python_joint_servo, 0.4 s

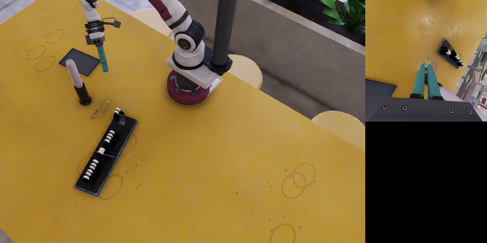R joints 77 39 107 10 77 -76, 182 -261 858, 37 51 -78, 57 54 62, 6. Camera 673 495 1875, -41 -32 -85, -62 79 0
arm.servo_j([1.340, 0.687, 1.863, 0.178, 1.337, -1.325])
arm.gripper.move(0.006)

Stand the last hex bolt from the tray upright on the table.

arm.servo_j([1.384, 0.716, 1.948, 0.322, 1.395, -1.069])
arm.gripper.move(0.000)
